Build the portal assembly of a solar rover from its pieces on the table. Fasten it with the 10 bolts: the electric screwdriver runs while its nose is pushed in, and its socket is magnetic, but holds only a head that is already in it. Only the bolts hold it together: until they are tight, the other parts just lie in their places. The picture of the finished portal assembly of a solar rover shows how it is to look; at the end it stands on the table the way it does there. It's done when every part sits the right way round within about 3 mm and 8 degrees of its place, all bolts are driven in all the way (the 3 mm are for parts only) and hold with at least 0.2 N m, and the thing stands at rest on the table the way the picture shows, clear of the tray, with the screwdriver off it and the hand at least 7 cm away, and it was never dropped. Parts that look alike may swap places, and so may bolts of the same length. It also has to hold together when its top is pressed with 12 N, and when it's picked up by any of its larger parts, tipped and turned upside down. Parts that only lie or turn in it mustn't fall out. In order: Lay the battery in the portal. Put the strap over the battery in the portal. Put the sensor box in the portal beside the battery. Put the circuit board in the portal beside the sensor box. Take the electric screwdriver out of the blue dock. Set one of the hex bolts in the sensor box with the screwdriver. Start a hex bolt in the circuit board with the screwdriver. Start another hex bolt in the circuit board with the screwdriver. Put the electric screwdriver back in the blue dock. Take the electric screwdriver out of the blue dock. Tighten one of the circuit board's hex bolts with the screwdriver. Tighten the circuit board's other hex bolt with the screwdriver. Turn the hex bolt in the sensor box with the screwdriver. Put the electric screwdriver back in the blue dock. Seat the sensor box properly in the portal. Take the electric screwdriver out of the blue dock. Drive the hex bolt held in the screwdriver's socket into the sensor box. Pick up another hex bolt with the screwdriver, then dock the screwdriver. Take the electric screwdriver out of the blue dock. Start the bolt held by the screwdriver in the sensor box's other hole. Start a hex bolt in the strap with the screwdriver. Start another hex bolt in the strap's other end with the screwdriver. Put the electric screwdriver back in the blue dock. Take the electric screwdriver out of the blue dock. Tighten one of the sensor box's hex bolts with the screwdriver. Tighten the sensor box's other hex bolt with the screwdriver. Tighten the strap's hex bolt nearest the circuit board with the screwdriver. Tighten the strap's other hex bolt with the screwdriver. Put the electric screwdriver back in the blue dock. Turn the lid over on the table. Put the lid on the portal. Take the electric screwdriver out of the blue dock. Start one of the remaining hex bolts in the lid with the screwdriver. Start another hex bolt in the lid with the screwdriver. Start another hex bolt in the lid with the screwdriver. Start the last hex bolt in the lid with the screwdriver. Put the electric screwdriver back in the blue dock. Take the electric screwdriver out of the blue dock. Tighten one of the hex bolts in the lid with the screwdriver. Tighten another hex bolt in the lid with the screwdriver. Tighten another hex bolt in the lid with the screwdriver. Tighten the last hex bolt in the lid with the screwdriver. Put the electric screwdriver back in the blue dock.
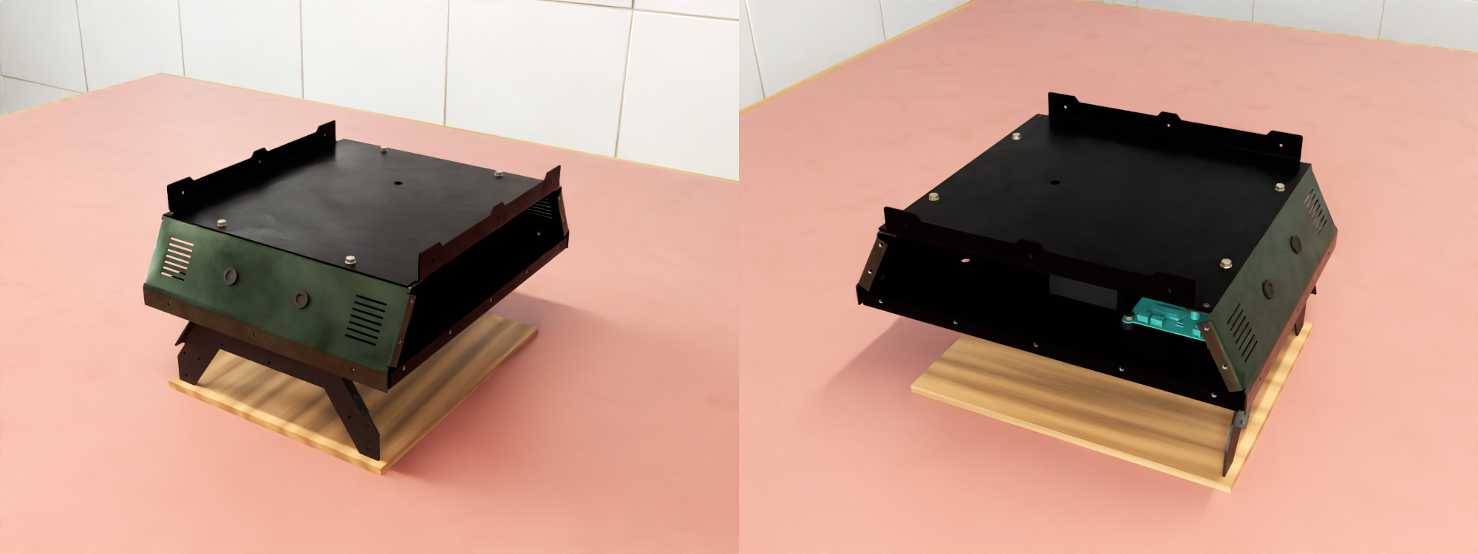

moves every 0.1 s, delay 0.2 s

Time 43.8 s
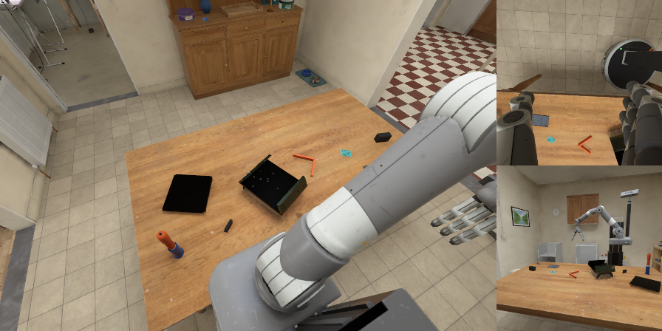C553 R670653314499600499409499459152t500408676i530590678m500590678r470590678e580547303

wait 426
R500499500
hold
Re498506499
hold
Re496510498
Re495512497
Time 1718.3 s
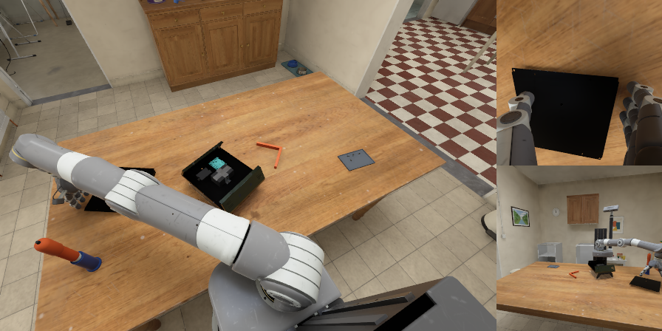C553 R354684350513599499401513506152t500408675i530590678m500590678r470590677e436610311

R500505500
hold
hold
hold
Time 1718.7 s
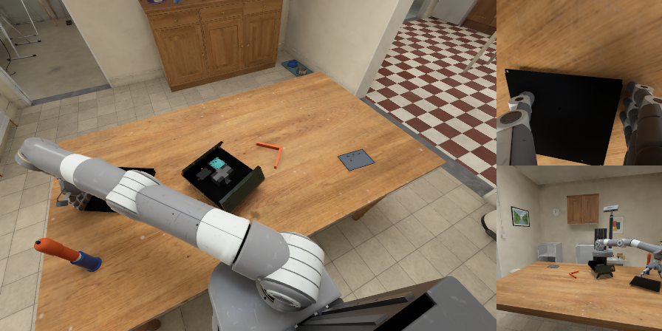C553 R354687350513599498401513506152t500408675i530590678m500590678r470590677e436610311

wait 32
R502499500
R505499500501501500500
R507499499
R507499498
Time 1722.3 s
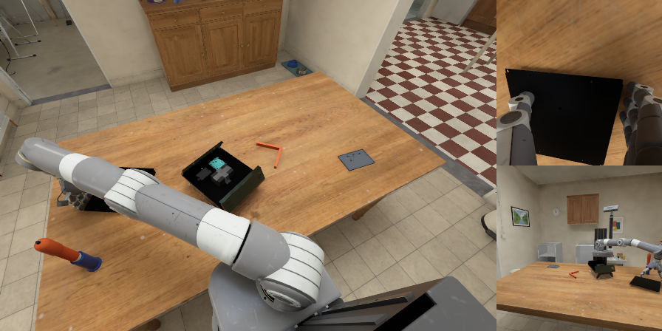C553 R355687350513599499401513506152t500408675i530590678m500590678r470590677e436609310

R509499500
R512500501500498500500
R515500502500497500500r500500501
R515500503500496500500
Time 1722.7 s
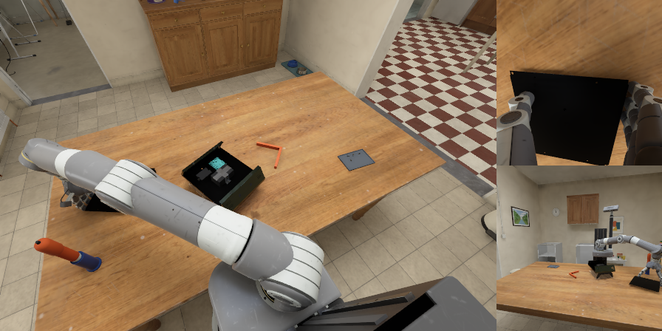C553 R359687350512599499401512506152t500408675i530590678m500591678r470591677e437599309

R515500503500496500500m500499501
R515500503500497500500
R515500503500497500500i500499501r500498501e506483497
R516500504500497500500
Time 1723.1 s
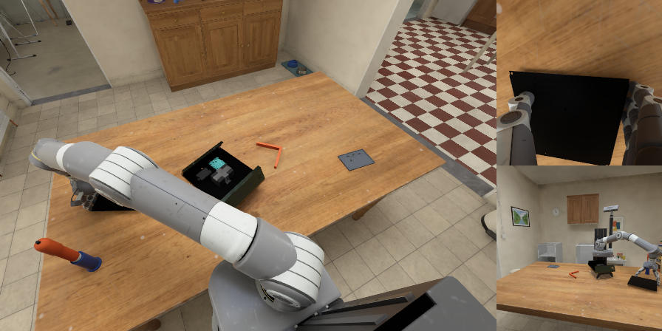C553 R365687351512599500401512500152t500408675i530591677m500591678r470592678e440589309

R516499504500497500500r500497501
R515499503500497500500
R515499503500496499500
R514498504500496499500
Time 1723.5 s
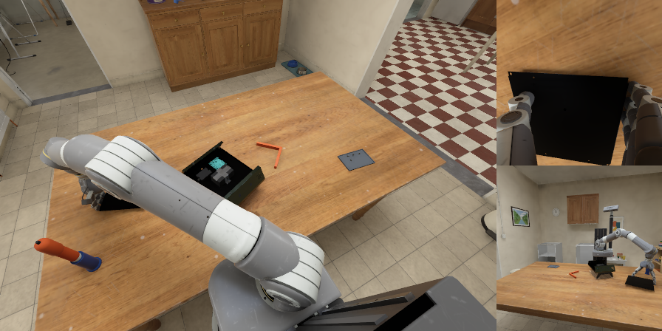C553 R372688352512599501401512495152t500408675i530590678m500591678r470591678e443581308

R514498505500497500500r500498501
R515499504500497500500
R514500503500497500500
R513500504500498500500
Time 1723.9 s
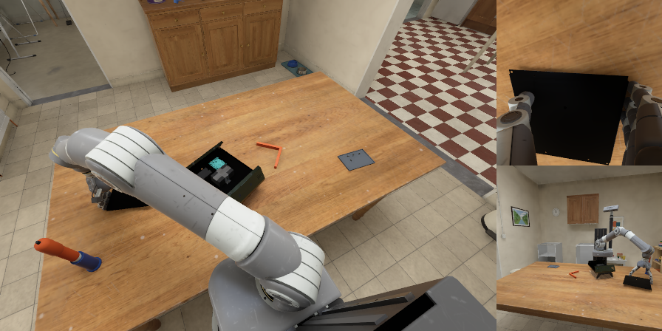C553 R378687354512599501401512489152t500408675i530590678m500591678r470591678e447575309

R508498503500499499500
R500494501r500497501
R496490498
R497484498500500500500r500499500
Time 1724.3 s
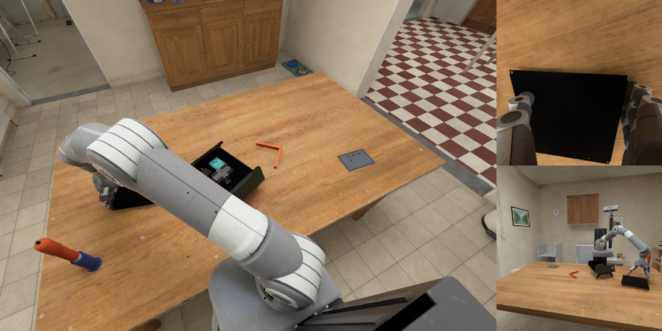C553 R382686355512599502402512486152t500408675i530590678m500590678r470590678e449572310

R498479499r500501500
R498476499
R498479499r500502500
R500484500
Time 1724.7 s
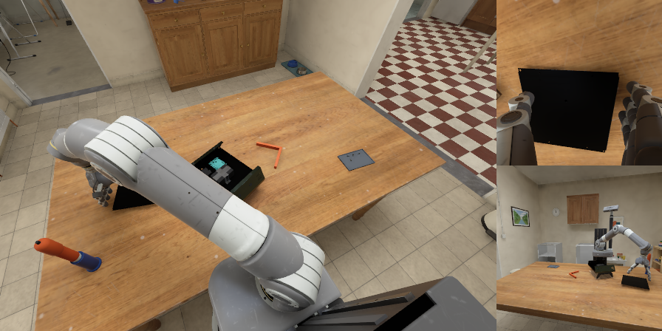C553 R381679355512599502402512486152t500408676i530590678m500590678r470589679e450570309

R501491501
hold
hold
hold
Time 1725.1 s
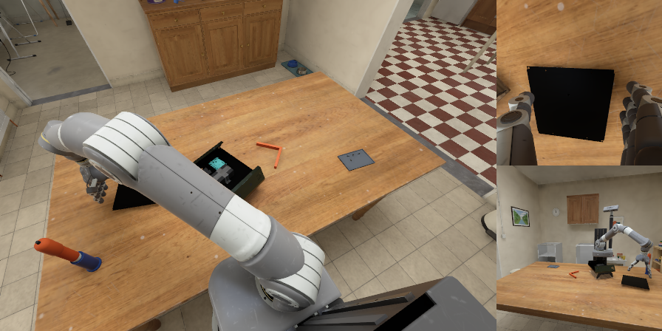C553 R380673355512599502402512486152t500408676i530590678m500590678r470591679e452567308

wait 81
R502499499500499500500
R505499498500496499500
R508499497501492498500
R512499496501489496500
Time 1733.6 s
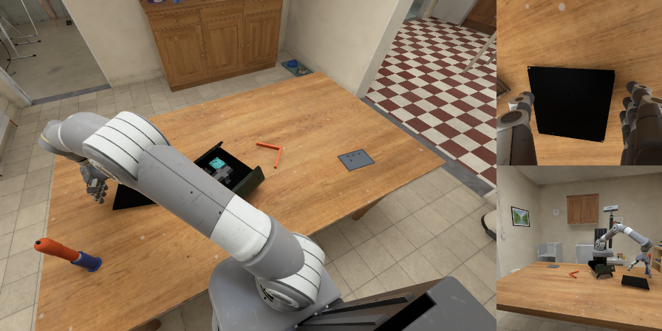C553 R381673354512599502402512485152t500408676i530590678m500590678r470591679e452567308

R515497495502486495500
R516496494502484495500
R516495493502483495500
R515495495502483494500
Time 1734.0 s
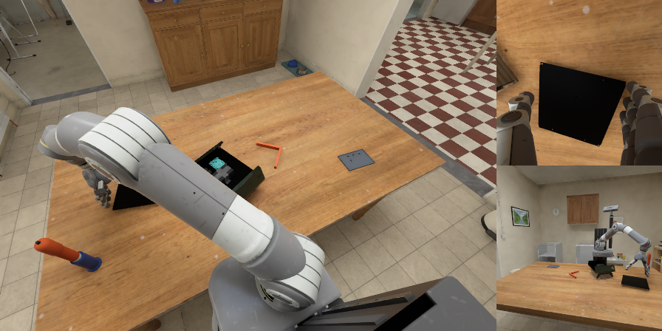C553 R387672353517598507407518467152t500408676i530590678m500590678r470591679e454563305

R515496497503483494500
R514495498504484495500
R513494498504484495500
R511494500504483495500
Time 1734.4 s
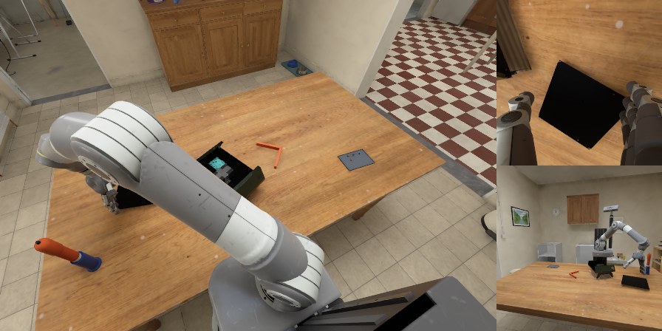C553 R394670351522596516421527445152t500408676i530590678m500590678r470591679e457558301

R509495501504483496500
R508495500504483496500
R506494500505483496500
R503494501505483497500
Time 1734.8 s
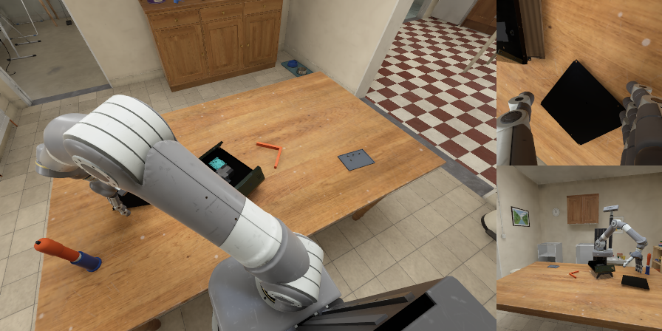C553 R398668351522594528440535428152t500408676i530590678m500590678r470591679e460553297

R501493502505484497500
R500493501505484497500
R498492501506483498500
R496492501506483499500
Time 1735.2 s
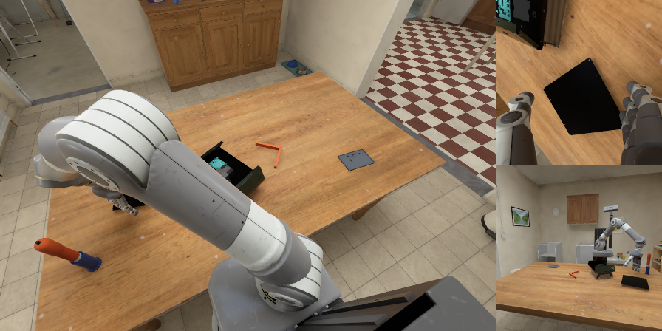C553 R399665351518590540463544418152t500408676i530590678m500590678r470591679e464548293

R495491500506483499500
R494492499506483499500e508492488
R492491497506483499500
R491490496506483500500
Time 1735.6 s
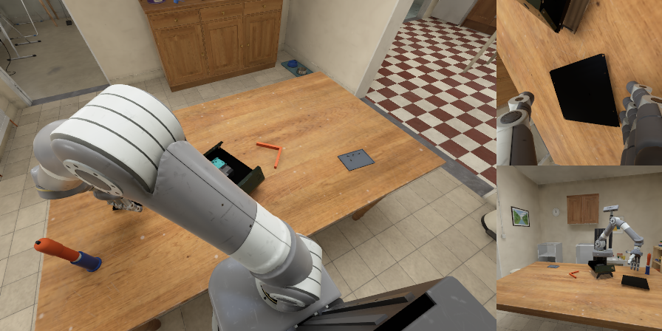C553 R397661352508586551486552416152t500408676i530590678m500590678r470591679e468544289

R491491496505484500500
R491496496504486500500
R492503498503490501500
R495513503502495501500
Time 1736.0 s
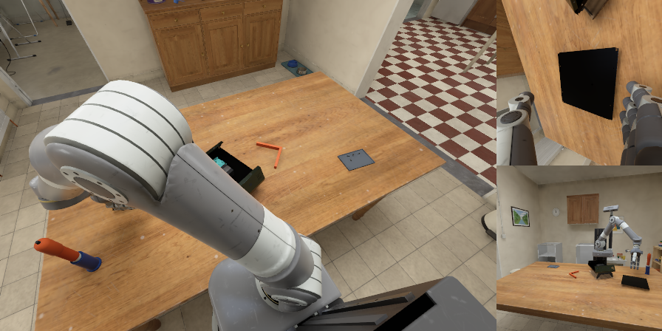C553 R393657350494581558508559419152t500408676i530590678m500590678r470591679e471541285

R498518505501498500500
R498517504
R499511502
R500505501
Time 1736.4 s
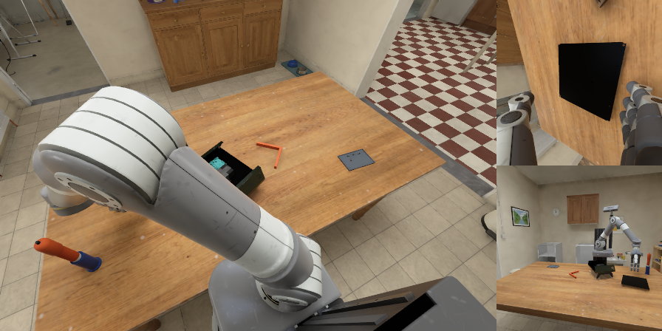C553 R391663351490580560514561422152t500408676i530590678m500590678r470591679e469542285

hold
hold
hold
hold
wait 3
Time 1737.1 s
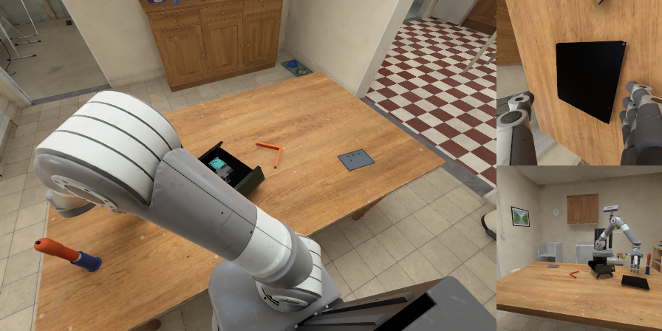C553 R391665352489579560513561422152t500408676i530590678m500590678r470591679e467544285

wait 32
R500503502
R500509504
R500515505
R499517505
R499518504
R500519504
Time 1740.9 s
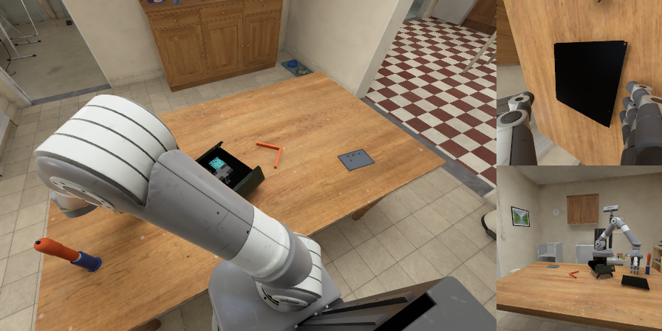C553 R391669353490580560513561422152t500408676i530590678m500590678r470591679e465546286

R500516505
R500510506
R499504507
R499502509r500499500
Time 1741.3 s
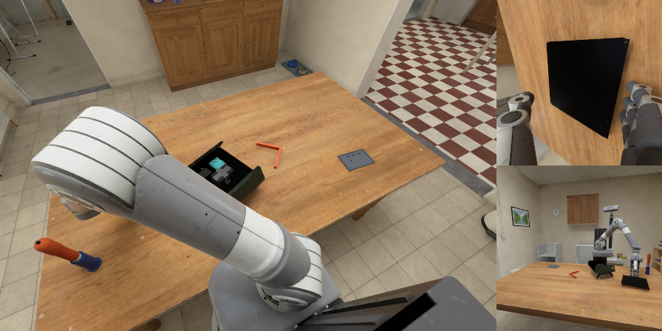C553 R391677355490579560513561422152t500408676i530590678m500590678r470591679e460550287

R499501508502500500500r500498500
R500499505504500500500r500497500
R500496501507500501500r500497500
R501492499511500502500r500499500
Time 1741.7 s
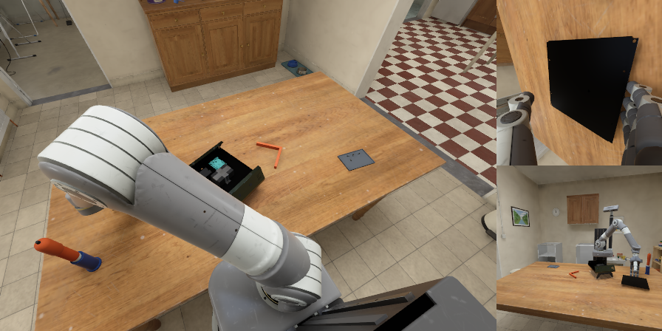C553 R390677358489580560514561422152t500408676i530590678m500590678r470591678e459551288

R501489496514500502500
R501487493516500502500
R501488493516500503500
R501489494514500503500
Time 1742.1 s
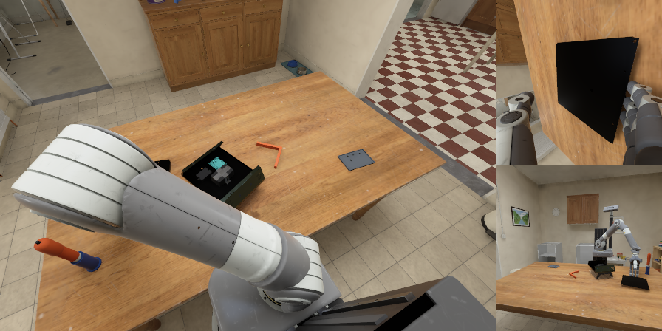C553 R390674358487570570512571431152t500408676i530590678m500590678r470590678e457551280

R500490495511500502500r500500501
R500493496508500501500e496506482
R501497498t500509500i500498500m500492500r500490500
R501498500502501500500t500513501i500500499m500488500r500488500
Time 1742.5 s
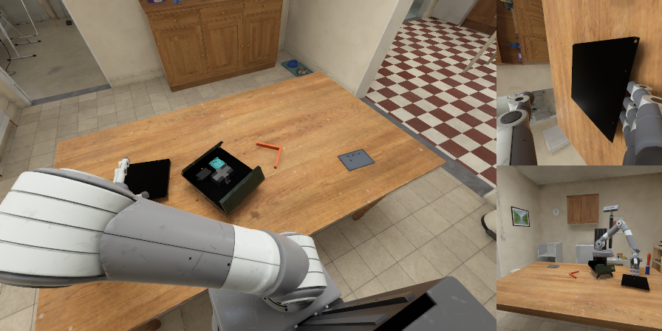C553 R390669356485554582509584446152t500408676i530590678m500590678r470590678e455554269

R501499502t500512500i500501500m500489500r500499500
R500500502t500509500m500490500r500508500
Rt500506499m500503499
R500499501t500505499
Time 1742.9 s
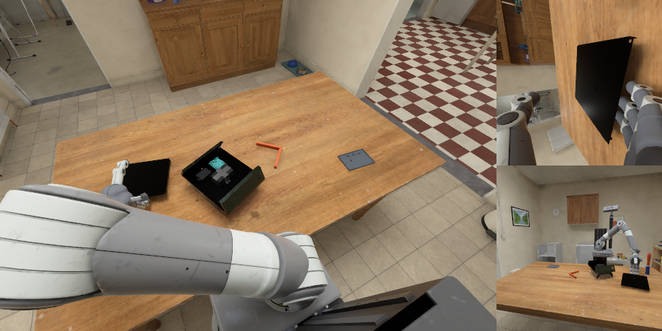C553 R391668355485551585509586450137t500419677i530590678m500580678r470582679e454555266

R500499501t500505500m500505500
R500499502t500505500
Rt500504500
R500500502t500503500
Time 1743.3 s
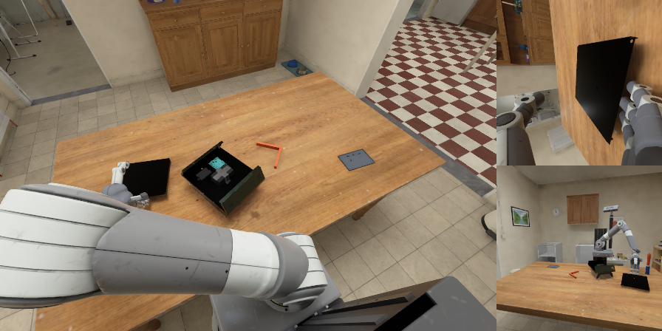C553 R391668356485551585509586450133t500427676i530591678m500583678r470590678e454555266

Rt500502500
R500500501
R500500501
R500500502t500499500
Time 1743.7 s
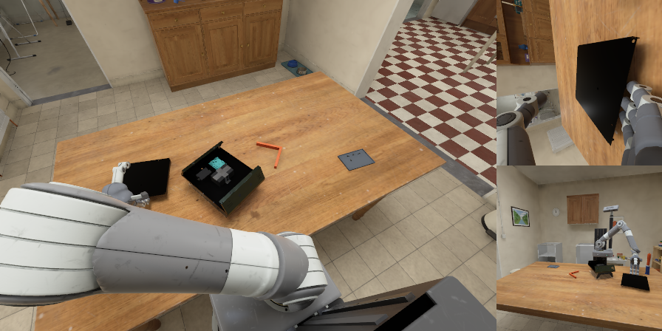C553 R390668357485551585509586450130t500430676i530591678m500584678r470590678e454555266

Rt500497501i500496501m500495501r500497501
Rt500507503i500491503m500489503r500491503
R500499501t500520503i500485505m500484504r500485505
R499500502t500523502i500486504m500485503r500486504
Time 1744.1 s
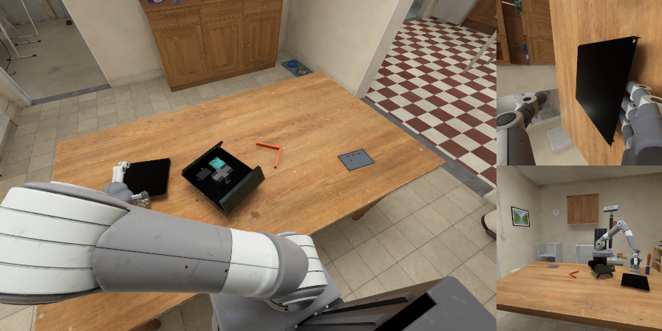C553 R390668357485551585509586450130t500429676i530588679m500582678r470588679e454555267

R499500502t500517500m500489502
R500500502t500510500i500495501r500495501
R500496503t500506499i500496500m500495500r500496500
R498491507499500500500t500506498i500495499m500494499r500495499
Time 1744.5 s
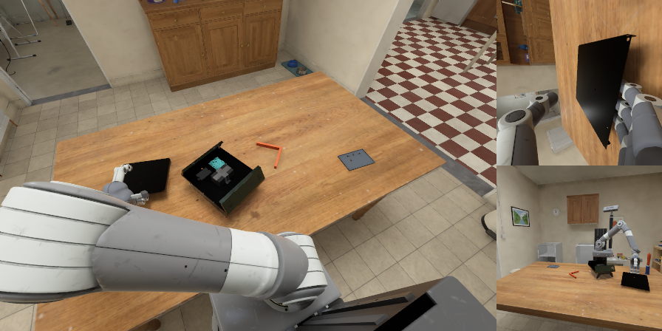C553 R390668358485551585509586450093t500451679i530574683m500567681r470574683e454555267

R497484512497500500500t500507498i500494499m500493500r500494499
R497479517496500500500t500508497i500493498m500492499r500493498
R497476522494500499500t500508497i500493498m500491499r500493498
R496474525492500498500t500518494i500482496m500480497r500482496
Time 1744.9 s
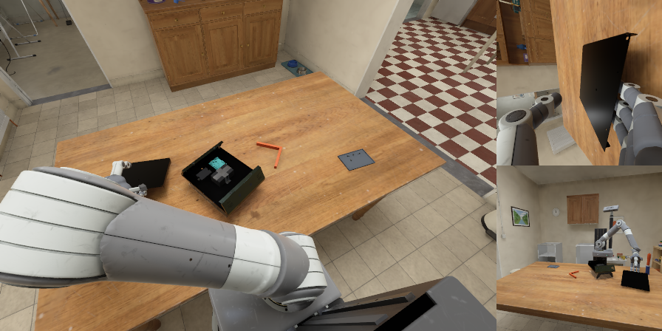C553 R389663362485553583509585448081t500458677i530566683m500562681r470566683e456553269

R497475528490500498500t500518494i500482496m500480496r500482496
R497479530488500498500t500518494i500482496m500479496r500482496
R495482530487499498500t500518495i500482497m500480497r500482497
R494484530486499498500t500482505i500494500m500499501r500494500
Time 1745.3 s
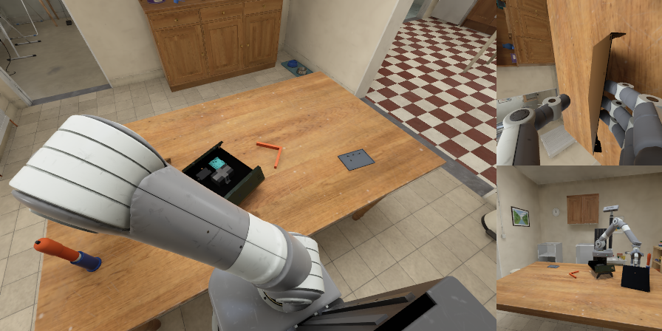C553 R388652373487564576511577437043t500475672i530547678m500542677r470547678e463547280

R495487529485500498500m500505502
R495491528484500497500m500509502
R495495526483499497500
R496498523483499497500
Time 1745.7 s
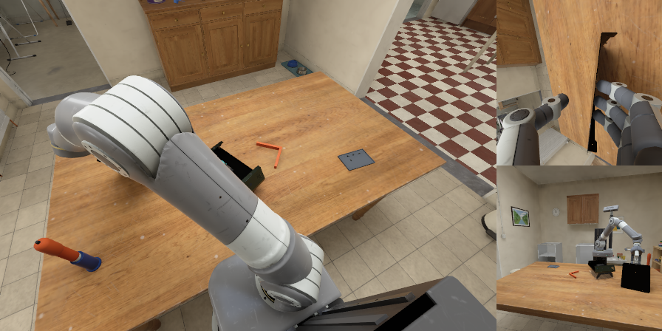C553 R385646386490579560513561422048t500466675i530538678m500537678r470538678e468546297

R497500518485500498500m500499500
R497502513487500498500m500499500
R498503508490499498500
R500502505493499499500
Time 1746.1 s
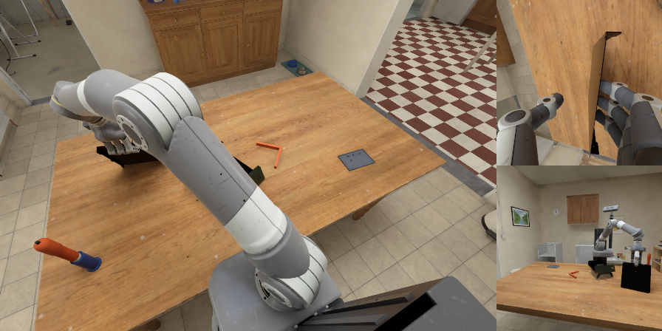C553 R384645394493592540515540410056t500460676i530539678m500539678r470539678e468553313

R501501503
R500500501499500500500
hold
hold
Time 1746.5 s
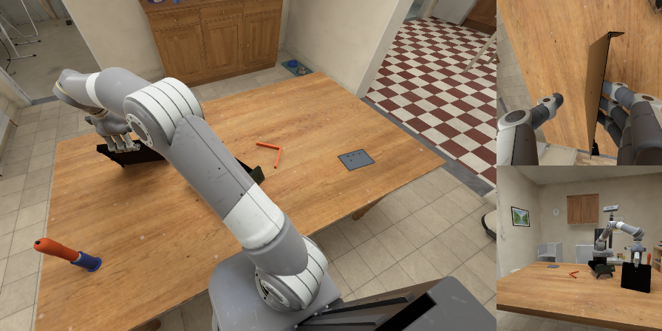C553 R383646396494595531517532407056t500460676i530539678m500539678r470539678e467558319

Rt500505500i500496500m500495500r500495500
hold
Rt500505500i500496500m500495500
Rt500505500i500496500m500495500r500496500
Rt500505500i500496500m500495500r500496500
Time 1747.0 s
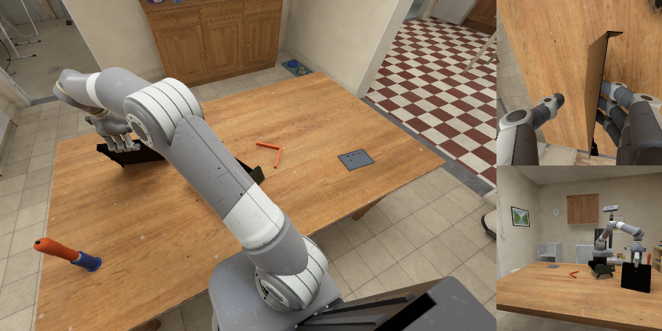C553 R383646396495595531517532407050t500463676i530536678m500536678r470535678e467559320

Rt500505500i500496500m500495500r500496500
Rt500505500i500496500m500494500r500496500
Rt500505500i500496500m500494499r500496500
Rt500505500i500496500m500494499r500496500
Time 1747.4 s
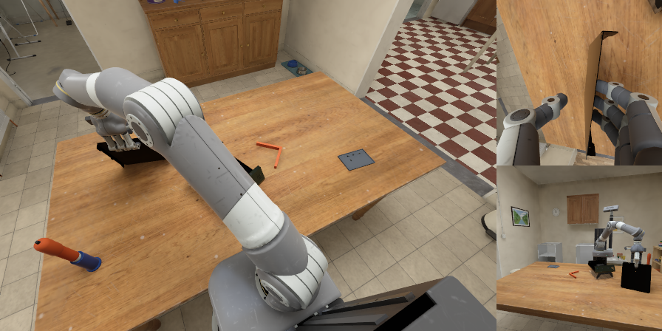C553 R383646396495595531517532407039t500468676i530532678m500531678r470531678e467559320

Rt500505500i500496500m500495500r500496500
Rt500505500i500496500m500496500r500496500
Rt500505500i500496500m500495500r500496500
Rt500505500i500496500m500495500r500496500
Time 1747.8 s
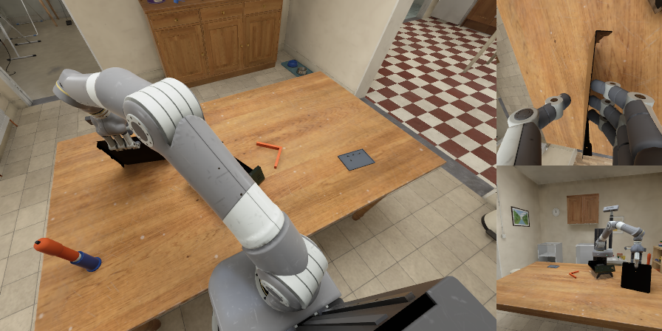C553 R383646396495595531517532407027t500474676i530527678m500524678r470526678e467559320

Rt500505500i500496500m500495500r500496500
Rt500505500i500496500m500495500r500496500
Rt500504500i500496500m500495500r500496500
Rt500504500i500496500m500495500r500496500
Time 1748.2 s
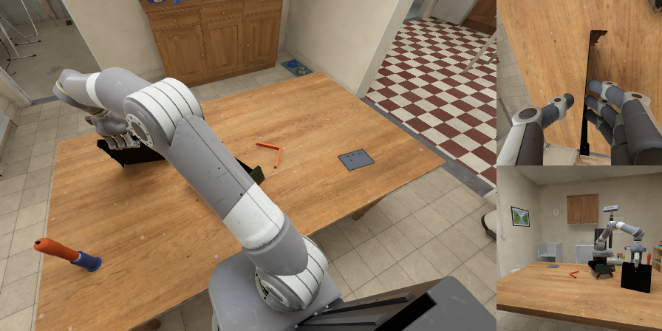C553 R383646396495595531517532407017t500479676i530522678m500519678r470521678e467559320

Rt500504500i500496500m500494499r500496500
Rt500504500i500496500m500494499r500496500
Rt500504500i500496500m500495500r500496500
Rt500504500i500496500m500496500r500496500
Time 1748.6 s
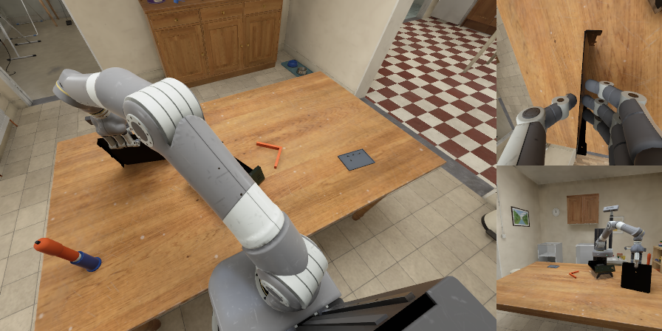C553 R383646396495595531517532407006t500484676i530517678m500514678r470517678e467559320

Rt500504500i500496500m500496500r500496500
Rt500499500i500496500m500501500r500496500
Rt500499500i500496501r500496501
Ri500496500m500500499r500496500
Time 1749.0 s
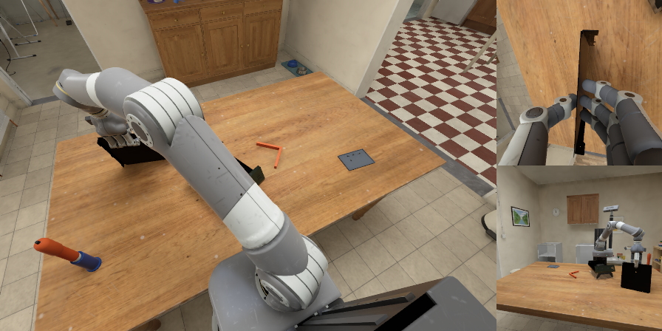C553 R383646396495595531517532407000t500488676i530513678m500510678r470512678e467558320

Rt500505498i500499499m500497499r500499499
Rt500515493i500495497m500492497r500494497
Rt500524488i500490495m500487495r500490495
Rt500525486i500487494m500486494r500487494
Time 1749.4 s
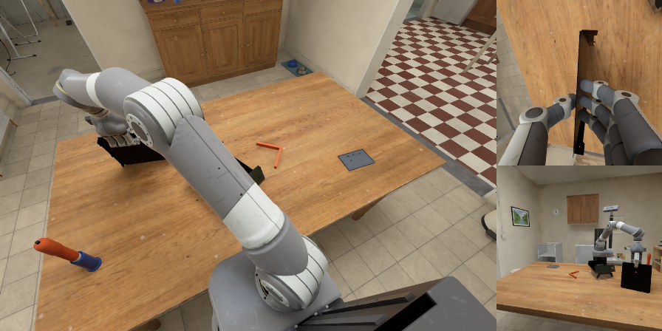C553 R383646396495595531517532407000t500488676i530510678m500509678r470509678e467558320

Rm500486494
Rt500523487m500485494r500487494
hold
hold
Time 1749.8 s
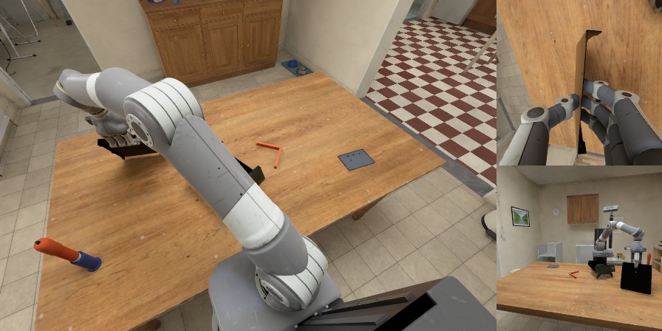C553 R383646396495595531517531407000t500491674i530509677m500509678r470509678e467559320

hold
hold
Rm500485493
R500499500
